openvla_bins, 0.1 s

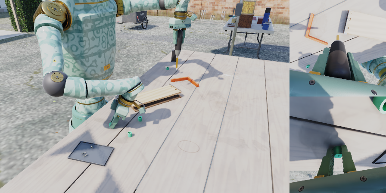R -144 123 940, -47 79 39, 7 48 -87, 17. L 185 -302 1147, 0 88 48, -88 23 -42, 36. Base. Camera 577, 0 -88 -48

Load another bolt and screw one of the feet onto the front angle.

128 127 127 128 128 128 34 128 128 128 128 128 128 60 128 128 128
